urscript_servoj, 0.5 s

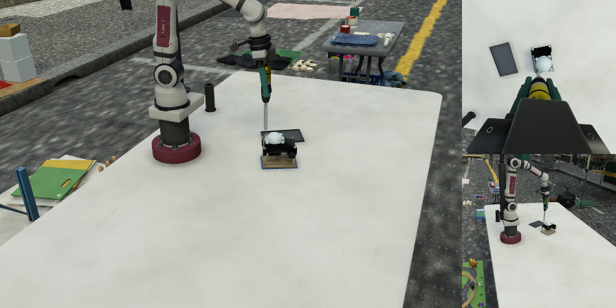R joints -13 -1 120 -17 62 -13, 312 70 1002, 15 3 -99, 17 -99 0, 31. Camera 815 -1242 1535, -39 79 -47, 91 42 -4
servoj([-0.2277, -0.0233, 2.0936, -0.3021, 1.0778, -0.2289])
rq_move(157)

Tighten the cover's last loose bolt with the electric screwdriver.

servoj([-0.2357, -0.0178, 2.1169, -0.2913, 1.0449, -0.2109])
rq_move(254)
